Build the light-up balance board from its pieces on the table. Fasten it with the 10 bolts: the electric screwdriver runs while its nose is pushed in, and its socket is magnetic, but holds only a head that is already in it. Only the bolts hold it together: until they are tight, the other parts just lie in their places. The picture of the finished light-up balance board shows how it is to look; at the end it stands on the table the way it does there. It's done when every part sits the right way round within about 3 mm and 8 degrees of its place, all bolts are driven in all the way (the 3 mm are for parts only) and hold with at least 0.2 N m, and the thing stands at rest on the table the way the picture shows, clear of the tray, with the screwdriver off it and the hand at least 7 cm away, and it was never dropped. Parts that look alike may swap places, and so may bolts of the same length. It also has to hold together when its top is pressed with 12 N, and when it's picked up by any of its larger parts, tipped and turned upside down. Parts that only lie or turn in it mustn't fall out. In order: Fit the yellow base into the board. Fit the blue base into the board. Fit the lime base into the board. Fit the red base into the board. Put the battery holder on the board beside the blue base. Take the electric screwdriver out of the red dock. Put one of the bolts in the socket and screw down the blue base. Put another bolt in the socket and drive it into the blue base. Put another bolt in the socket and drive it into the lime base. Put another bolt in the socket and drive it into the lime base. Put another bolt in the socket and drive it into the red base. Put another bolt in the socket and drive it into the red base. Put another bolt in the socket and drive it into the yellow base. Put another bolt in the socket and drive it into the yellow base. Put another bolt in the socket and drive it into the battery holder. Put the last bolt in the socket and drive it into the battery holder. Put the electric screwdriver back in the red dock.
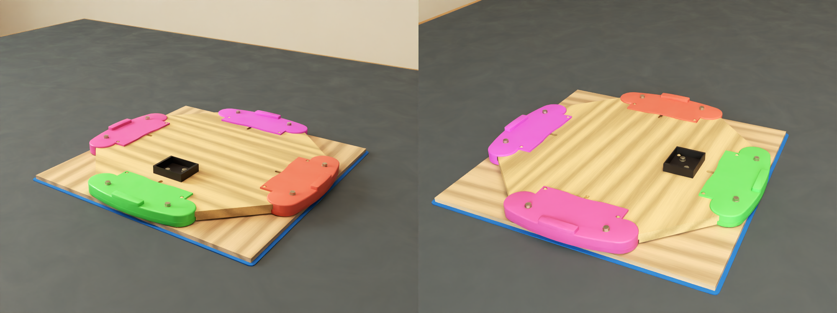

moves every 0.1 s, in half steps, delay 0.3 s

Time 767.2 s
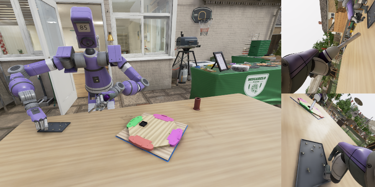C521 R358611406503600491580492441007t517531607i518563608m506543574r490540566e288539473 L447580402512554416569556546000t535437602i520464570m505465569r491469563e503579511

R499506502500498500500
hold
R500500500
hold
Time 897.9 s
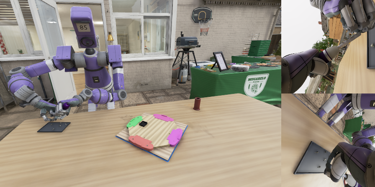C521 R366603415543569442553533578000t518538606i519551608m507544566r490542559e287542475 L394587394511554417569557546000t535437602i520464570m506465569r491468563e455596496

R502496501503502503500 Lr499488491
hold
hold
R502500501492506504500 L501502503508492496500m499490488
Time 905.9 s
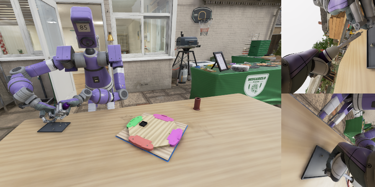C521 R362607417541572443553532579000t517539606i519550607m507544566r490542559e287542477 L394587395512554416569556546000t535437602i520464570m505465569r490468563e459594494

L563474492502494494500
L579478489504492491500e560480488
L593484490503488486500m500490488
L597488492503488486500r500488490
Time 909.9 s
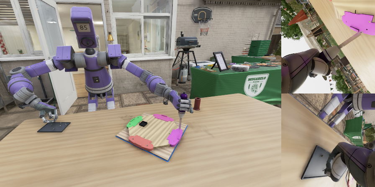C521 R362607417541572443553532579000t517539606i519550607m507544566r490542559e286542477 L565569384593507463537496593000t535437602i520464570m506465569r491468563e512559496

hold
hold
Lr498489490
hold
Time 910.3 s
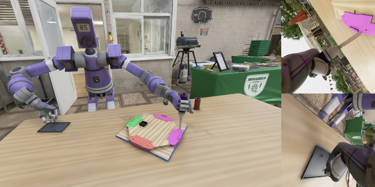C521 R362607417541572443553532579000t517539606i519550607m507544566r490542559e286542477 L565570384593507463537496593000t535437602i520464570m505465569r491468563e512559496

Lm500490488
hold
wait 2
Lr499488491
hold
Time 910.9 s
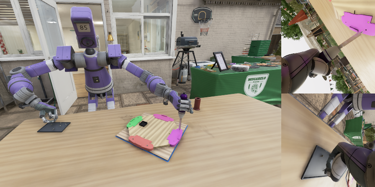C521 R362607417541572443553532579000t517539606i519550607m507544566r490542559e286542477 L565570384593507463537496593000t535437602i520464570m505465569r490468563e512559496

hold
hold
Lr500489490
hold
hold
Lm501490488
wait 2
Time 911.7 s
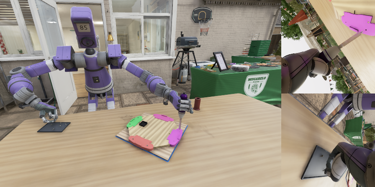C521 R362607417541572443553532579000t517539606i519550607m507544566r490542559e286542477 L565570384593507463537496593000t535437602i520464570m505465569r491468563e512559496

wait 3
Lm500490488r499489490
hold
L500502500
L503506499m499490488
L503510499
L503508499
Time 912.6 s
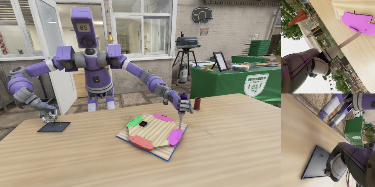C521 R362607417541572443553532579000t517539606i519550607m507544566r490542559e286542477 L565570384593507463537496593000t535437602i520464570m506465569r491468563e512559496

L500506500
L499506502r498489491
L499506502i501493486
L500504500
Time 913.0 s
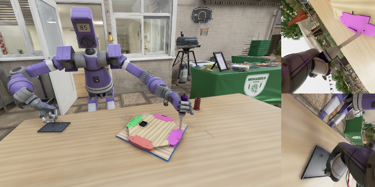C521 R362607417541572443553532579000t517539606i519550607m507544566r490542559e286542477 L565572384593507463537496593000t535437602i520464570m505465569r491468563e511560496

L498504499
L498506499
hold
Li501492487r500488491
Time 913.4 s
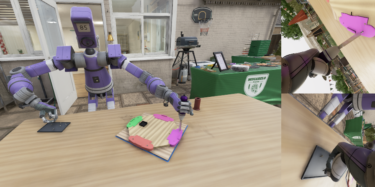C521 R362607417541572443553532579000t517539606i519550607m507544566r490542559e286542477 L565572384593508463537496593000t535437602i520464570m505465569r490468563e511560496

Lm501490487
hold
hold
Lm500490488
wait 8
Lr499489490
hold
hold
hold
L500502500
L499498502
L497496501
L497494501
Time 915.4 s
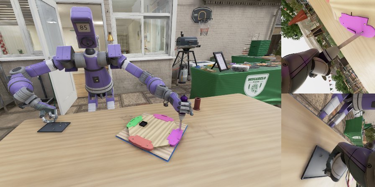C521 R362607417541572443553532579000t517539606i519550607m507544566r490542559e286542477 L565572384593508463537496593000t535437602i520464570m505465569r491468563e511560496

Lr499488491
hold
L500500500i502492487
L500502500
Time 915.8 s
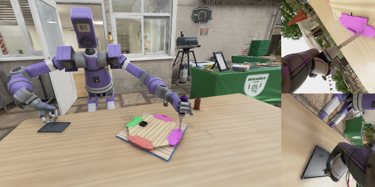C521 R362607417541572443553532579000t517539606i519550607m507544566r490542559e286542477 L565572384593508463538496593000t535437602i520464570m506465569r491468563e512560496

L500504500
L500504500
L499504502
hold
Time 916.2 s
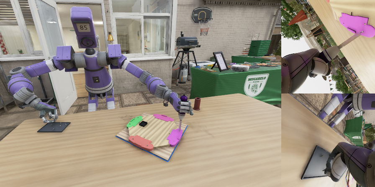C521 R362607417541572443553532579000t517539606i519550607m507544566r490542559e286542477 L565572384593507463537496593000t535437602i520464570m506465569r491468563e511560496

L500500500m500489489
hold
hold
hold
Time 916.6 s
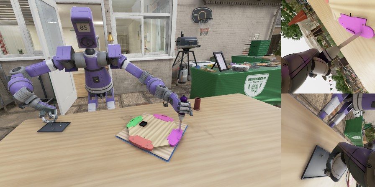C521 R362607417541572443553532579000t517539606i519550607m507544566r490542559e286542477 L565573384593507463537496593000t535437602i520464570m506465569r491468563e511561496

Li501492488
Lm500490488
hold
hold
Li501492487
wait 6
Lr499489490
hold
hold
L500504500
L500512500
L499518502
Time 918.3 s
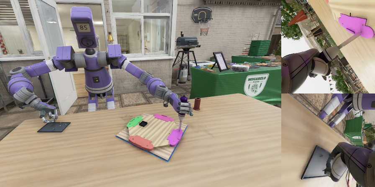C521 R362607417541572443553532579000t517539606i519550607m507544566r490542559e286542477 L565573384593507463537496593000t535437602i520464570m506465569r491468563e511561496

L499522502
Lm500490487
L498514499
L498514499
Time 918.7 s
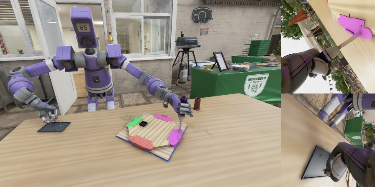C521 R362606417541572443553532579000t517539606i519550607m507544566r490542559e286542477 L565575384593508463537497593000t535437602i520464570m505465569r491468563e510562496

hold
hold
hold
hold
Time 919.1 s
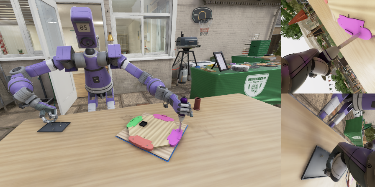C521 R362607417541572443553532579000t517539606i519550607m507544566r490542559e287542477 L565575384592509463537497593000t535437602i520464570m505465569r491468563e510561495

Lm500490488
hold
hold
L497510501
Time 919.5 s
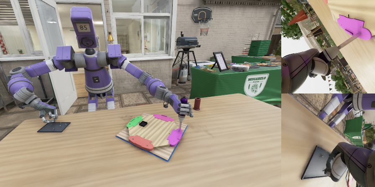C521 R362607417541572443553532579000t517539606i519550607m507544566r490542559e287542477 L565575384592509463537497593000t535437602i520464570m505465569r491468563e510562495

hold
hold
hold
L498510499
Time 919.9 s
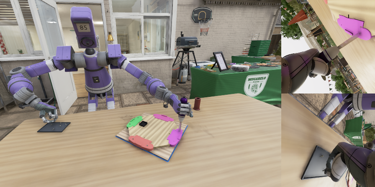C521 R362607417541572443553532579000t517539606i519550607m507544566r490542559e286542477 L565575384592509463537497593000t535437602i520464570m505465569r491468563e510562496

hold
hold
hold
hold
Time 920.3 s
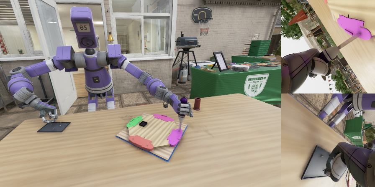C521 R362607417541572443553532579000t517539606i519550607m507544566r490542559e286542477 L565575384593509463537497593000t535437602i520464570m505465569r491468563e510562495

hold
hold
R500500500
Li502493487
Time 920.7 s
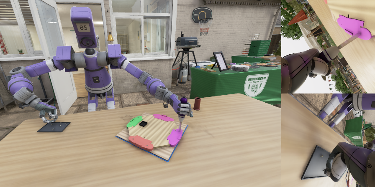C521 R362607417541572443553532579000t517539606i519550607m507544566r490542559e286542477 L565575384592508463537497593000t535437602i520464570m505465569r491468563e510562495

hold
hold
Lr499488491
hold
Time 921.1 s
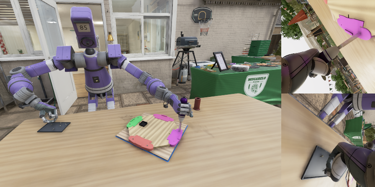C521 R362606417541572443553532579000t517539606i519550607m507544566r490542559e286542477 L565575384592508463537497593000t535437602i520464570m505465569r491468563e510562495

L498510499
hold
hold
hold
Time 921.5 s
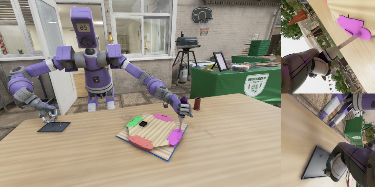C521 R362606417541572443553532579000t517539606i519550607m507544566r490542559e286542477 L565575384593508463537497593000t535437602i520464570m505465569r491468563e510562495

hold
hold
Li501492487
hold
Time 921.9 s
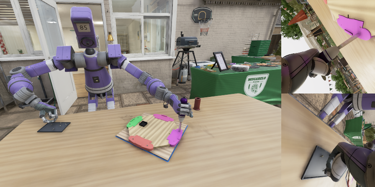C521 R362606417541572443553532579000t517539606i519550607m507544566r490542559e286542477 L565575384593508463537497593000t535437602i520464570m505465569r491468563e510562495

L497510501
Lm501489489
hold
hold
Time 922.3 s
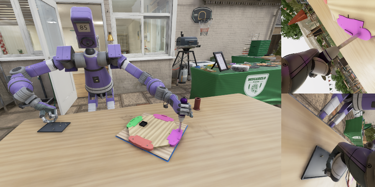C521 R362606417541572443553532579000t517539606i519550607m507544566r490542559e286542477 L565575384593508463537497593000t535437602i520464570m505465569r491468563e510562495

hold
hold
L498512499
hold
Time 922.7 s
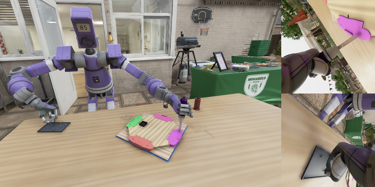C521 R362606417541572443553532579000t517539606i519550607m507544566r490542559e286542477 L565575384593508463537497593000t535437602i520464570m506465569r491468563e510562495

Lm500490488
hold
hold
hold
Li501492488
hold
hold
Lr500488491
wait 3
Li502492487m500490488
hold
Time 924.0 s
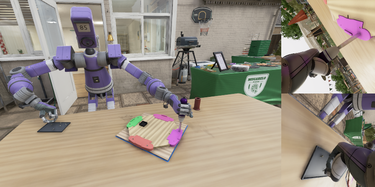C521 R362606417541572443553532579000t517539606i519550607m507544566r490542559e286542477 L565575384592508463537496593000t535437602i520464570m506465569r491468563e510562495

hold
Lr499489490
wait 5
Li501492487
hold
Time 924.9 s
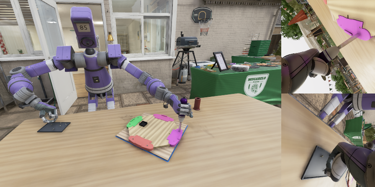C521 R362606417541572443553532579000t517539606i519550607m507544566r490542559e286542477 L565575384592509463538496593000t535437602i520464570m506465569r491468563e510562495

hold
hold
hold
hold
Lr499488491
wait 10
Lr498489490
hold
hold
hold
L497508501
L498504499
L498500499r500488491
L498496499
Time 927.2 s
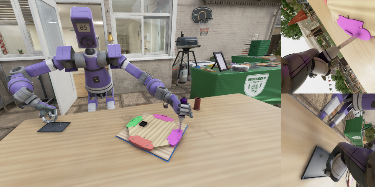C521 R362606417541572443553532579000t517539606i519550607m507544566r490542559e286542477 L565575384592509463538497593000t535437602i520464570m505465569r490468563e510562495

L499490502
L500482500
Ri500500499m500500501r500500501 L496468500498502499500
R497500501502500501500t500498499i499505500m500499503r500499503 L491458501499502502500
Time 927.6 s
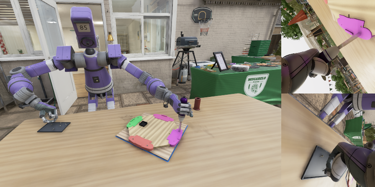C521 R362607417541572443553532579000t517539606i519550607m507544566r490542559e286542477 L565575384593508463537496593000t535437602i520464570m506465569r491468563e511561496

R499500502509498505500t500493500i498511501m500500505r500498506 L473464505499504508500r499489490
R501498503522492515500t500491501i498512501r500499506e519506467 L445478511499510515500
R503498503536486524500m500500502 L421494517500514517500
R503496503552482532500t500496500m499500502r500500502 L407502521499516521500
